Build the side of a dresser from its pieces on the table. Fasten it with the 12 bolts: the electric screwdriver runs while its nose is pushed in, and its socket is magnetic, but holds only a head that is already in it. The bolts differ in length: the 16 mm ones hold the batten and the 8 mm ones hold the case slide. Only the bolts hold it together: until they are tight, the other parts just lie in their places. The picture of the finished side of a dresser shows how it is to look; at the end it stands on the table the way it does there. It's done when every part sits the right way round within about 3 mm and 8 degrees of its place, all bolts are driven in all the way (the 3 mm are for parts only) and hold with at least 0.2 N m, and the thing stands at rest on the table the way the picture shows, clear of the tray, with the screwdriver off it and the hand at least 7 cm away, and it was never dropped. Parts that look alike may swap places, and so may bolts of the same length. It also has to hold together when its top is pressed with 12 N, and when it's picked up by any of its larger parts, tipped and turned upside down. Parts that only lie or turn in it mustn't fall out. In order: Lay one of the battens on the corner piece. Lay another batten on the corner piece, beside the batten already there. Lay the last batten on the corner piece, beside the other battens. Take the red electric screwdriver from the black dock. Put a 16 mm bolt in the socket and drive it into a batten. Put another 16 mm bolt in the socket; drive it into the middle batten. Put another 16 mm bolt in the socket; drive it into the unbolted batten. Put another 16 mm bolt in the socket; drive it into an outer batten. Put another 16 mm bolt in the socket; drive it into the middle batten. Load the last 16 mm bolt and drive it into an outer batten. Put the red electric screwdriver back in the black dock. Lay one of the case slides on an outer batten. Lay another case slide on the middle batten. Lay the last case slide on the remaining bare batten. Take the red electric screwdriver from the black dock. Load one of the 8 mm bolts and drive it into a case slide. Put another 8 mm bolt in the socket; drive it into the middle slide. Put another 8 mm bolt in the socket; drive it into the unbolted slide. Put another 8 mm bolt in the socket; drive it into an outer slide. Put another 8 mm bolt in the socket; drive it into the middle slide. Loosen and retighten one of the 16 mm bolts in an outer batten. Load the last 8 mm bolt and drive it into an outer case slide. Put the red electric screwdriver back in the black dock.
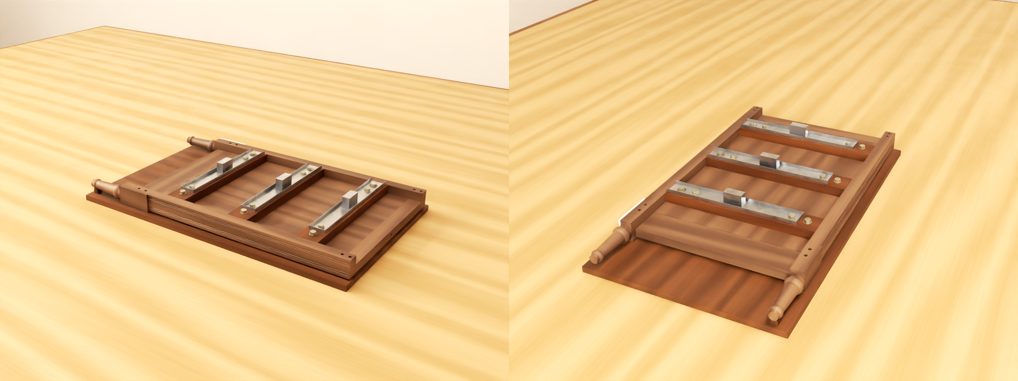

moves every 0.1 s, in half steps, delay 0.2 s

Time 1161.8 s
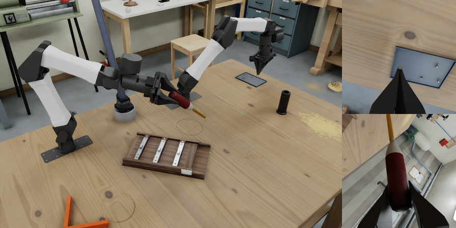C535 R503637471597521486524443578035 L611678593510599496436509576002

L474482386490502499500
L464484390489502500500
L456486390489502500500
L447488393489502500500
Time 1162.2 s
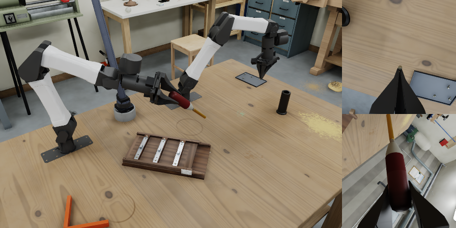C535 R503637471597521486524443578035 L607674571511599490437514577002

L443490398489502503500
L442492405490504504500
L443494406490504504500
L442498405490502504500
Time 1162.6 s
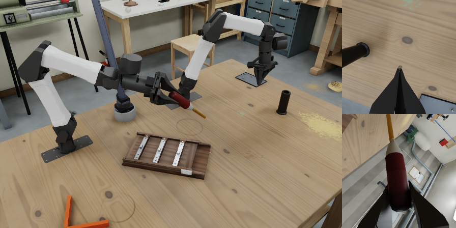C535 R503637471597521486524443578035 L598671551509598483439520576002

L439502402489502506500
L438508403489502506500
L432512403489504509500
L428510408489504509500
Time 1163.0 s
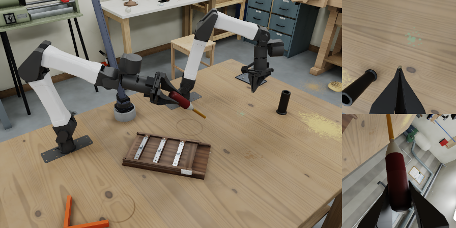C535 R503637471597521486524443578035 L587670533506597476440522576002

L424508409490504510500
L415506412492504511500
L410508418492504511500
L404510426493504513500
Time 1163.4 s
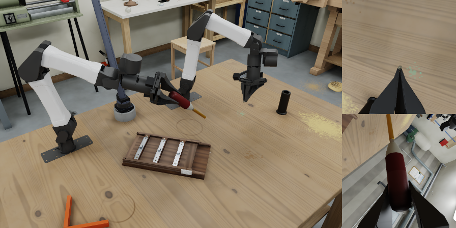C535 R503637471597521486524443578035 L574672515500595469441525577002

L403510436493504516500
L397510445493504516500
L399510455496504516500
L405506463497504514500
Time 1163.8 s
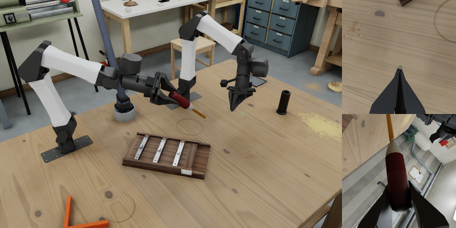C535 R503637471597521486524443578035 L556673500491593465441523577002

L417500467499504513500
L435494473
L454488478500500506500
L473488485500500503500
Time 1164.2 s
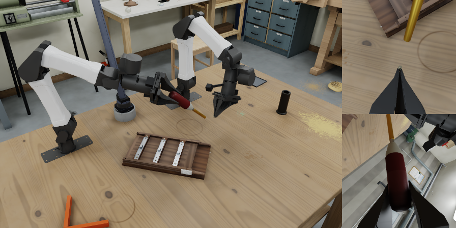C535 R503637471597521486524443578035 L538674493481591464441519579002

L484490490
hold
L499496499
hold
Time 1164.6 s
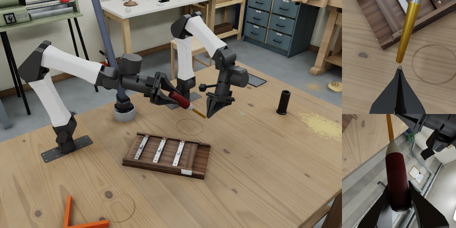C535 R503637471597521486524443578035 L532672489479591464441518579002

hold
L500500500
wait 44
L499500496
L497500492
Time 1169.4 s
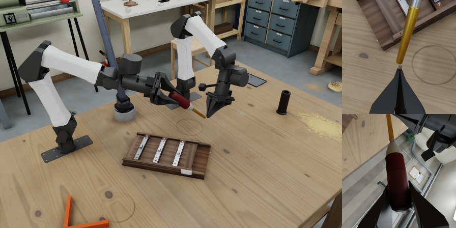C535 R503637471597521486524443578035 L532672489479591463441518579002

L497500489
L496498490
hold
L497496497
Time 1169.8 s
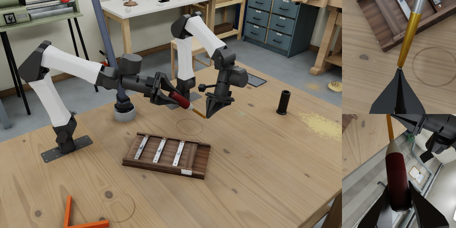C535 R503637471597521486524443578035 L531672488479591464441518579002

hold
L499498501
L499500499
L497500497
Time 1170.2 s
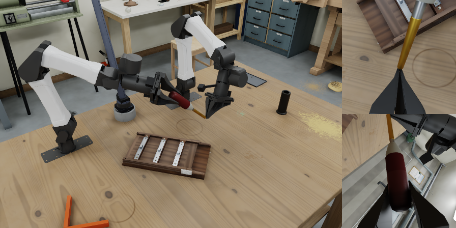C535 R503637471597521485524443578035 L531671487479591464441518579002

hold
L500498500
L501498501496496499500
L500500500489488495500
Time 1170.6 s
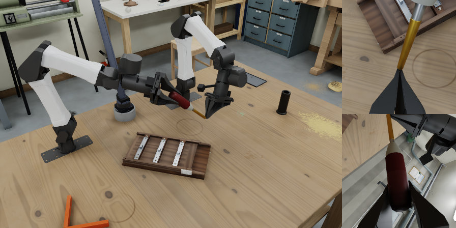C535 R503638471597521485524443579035 L530671487479591464441518579002

L496500499
L497500500503502503500
L497498500514514508500
L497498500519522510500
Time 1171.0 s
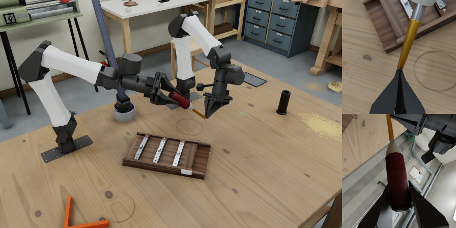C535 R503637471597521485524443579035 L530671487483589459438523575002

hold
L499498499497498500500
L500498500490490496500
L499498499491492497500
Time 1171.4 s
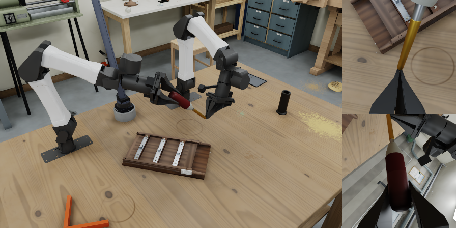C535 R503637471597521485524443579035 L530671487476592469444513582002

hold
hold
hold
hold
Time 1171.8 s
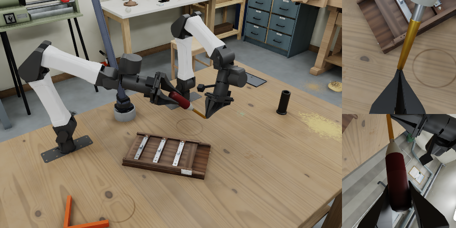C535 R503637471597521485524443579035 L530671487479591464441518579002

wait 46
L497498500499500501514
L497498500499500501509
hold
hold
L499496499
L500494503
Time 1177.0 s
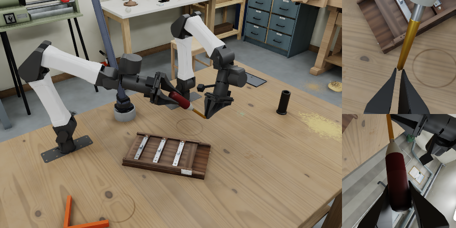C535 R503637471597521485524443579035 L530671487479591464441518579011

L501488504501502501500
R508460500501500484500 L503484506503504503500
R504462504497498489500 L497482500504506504503
R497464514490494496500 L489484489507510507500
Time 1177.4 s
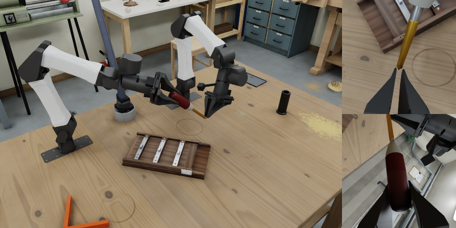C535 R503637471597521485524443579035 L531670487479591464442517579011

R486466520483486506500 L471488472513516510497
R471468527473478516500 L446496453517522514500
R451470530465472525500 L426504445520526514500
R434470534462466530500 L416512446523526514497
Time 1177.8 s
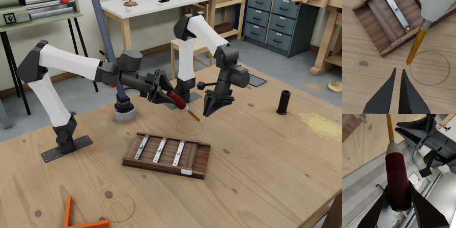C535 R500638473595530489525453585035 L527667484472592472447510584011

R421470529462462530500 L410518452524526512500
R410468524462458530500 L406524456524526510500
R415470515468462525500 L403526462524524507500
R434478508476468519500 L399526469526524505500
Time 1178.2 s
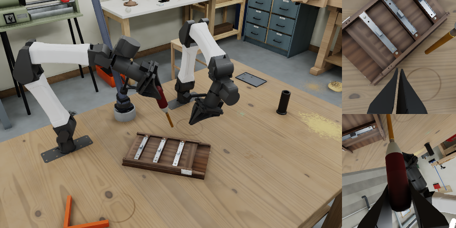C535 R484638478584554499512483598035 L511670474461592492463493593006

R462490499485478510500 L394528478527524504497
R487498493492486500500 L384534488527526501500
R506500494496492493500 L388540495525524500500
R515500496 L404544499521520498500
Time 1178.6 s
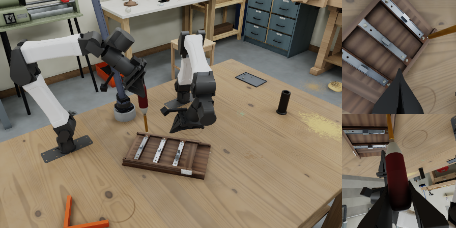C535 R470638479572569505494499600035 L491675468458590513479476595000

R520496497 L429544501516514498500
R518490498 L452544504510510498500
L472536503
L487526502
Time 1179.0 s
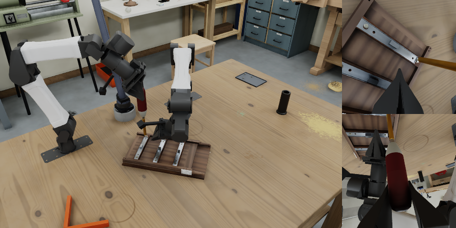C535 R470640478572570506492500600035 L475684468462588529490464593000

L497516503
hold
hold
hold
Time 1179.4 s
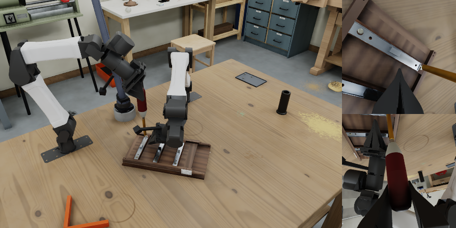C535 R470640478572570505492500600035 L473688469463587531491463593000

hold
hold
hold
hold
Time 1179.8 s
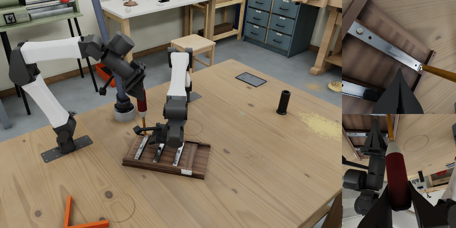C535 R470640478572570505492500600035 L473689469463587531491463593000

hold
hold
hold
hold
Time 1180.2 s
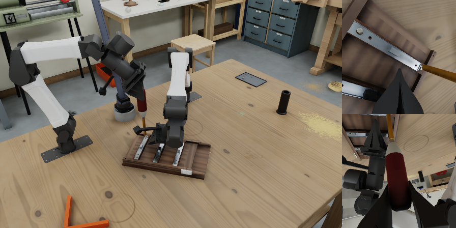C535 R470640478572570505492500600035 L473689469463587531491463593000

hold
hold
hold
hold
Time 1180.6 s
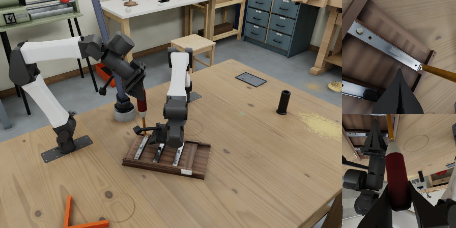C535 R470640478572570505492500600035 L473689469463587531491463593000

hold
hold
hold
hold
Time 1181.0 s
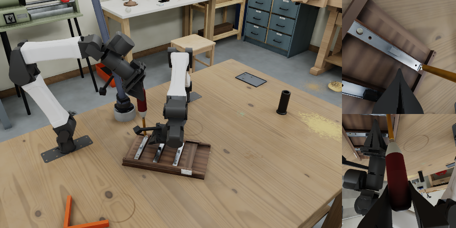C535 R470640478572570505492500600035 L473689469463587531491463593000

hold
hold
hold
hold
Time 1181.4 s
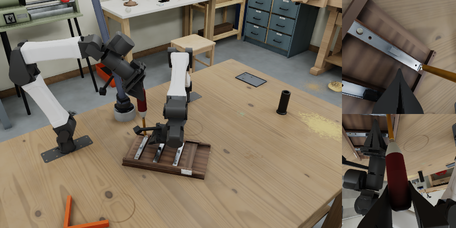C535 R470640478572570505492500600035 L473689469463587531491463593000

hold
hold
hold
hold
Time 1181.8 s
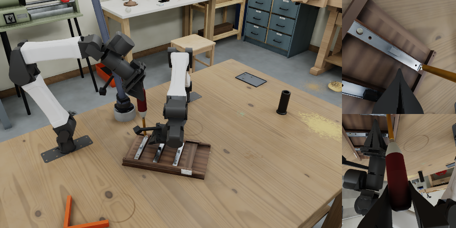C535 R470640478572570505492500600035 L473689469463587531491463593000

hold
hold
hold
hold
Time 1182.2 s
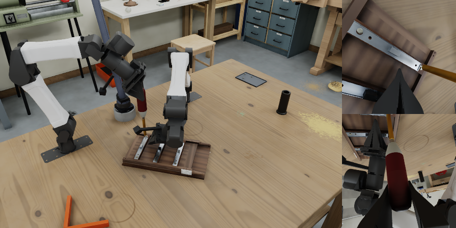C535 R470640478572570505492500600035 L473689469463587531491463593000

hold
hold
hold
hold
